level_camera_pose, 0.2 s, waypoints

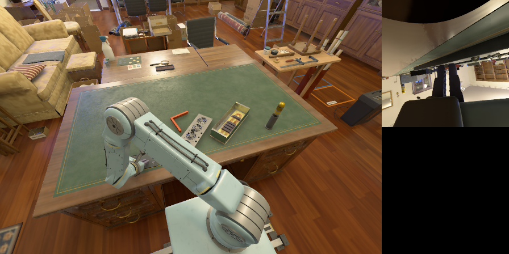R -238 745 388, 32 66 68, -91 0 42, 6. Base. Camera 1523, 0 76 65, 100 0 0
R441686347532566568409500542006 B500500500

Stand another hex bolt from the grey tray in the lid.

R441684348533568566410500544000
